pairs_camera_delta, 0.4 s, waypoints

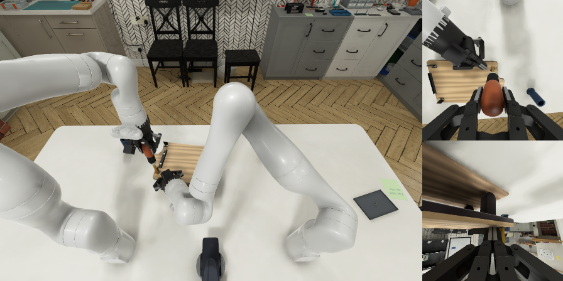R -194 146 800, -47 -16 87, -82 43 -36, 0. L -232 28 693, 0 64 77, -99 -9 8, 34. Camera 1581, 0 -63 -77

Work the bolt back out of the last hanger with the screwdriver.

R: position x=+3 y=+8 z=+7 rotation rx=-1.0 ry=+0.8 rz=-0.8 grip=+1 | L: position x=+0 y=-5 z=-4 rotation rx=-0.2 ry=+0.1 rz=+0.1 grip=-10
